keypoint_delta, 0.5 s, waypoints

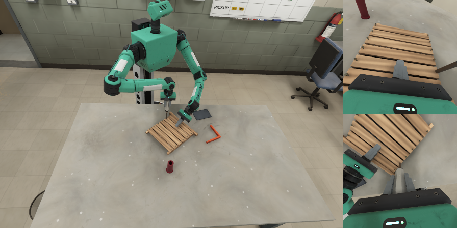R 41 950 981, 0 100 -1, -100 0 -6, 27. L 126 1078 895, -59 58 -56, -69 0 73, 0. Base. Camera 1127, 6 73 68, 100 -8 0

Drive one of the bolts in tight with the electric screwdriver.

R501503499486501500512501502 L500499499500502502500502502 B500500500
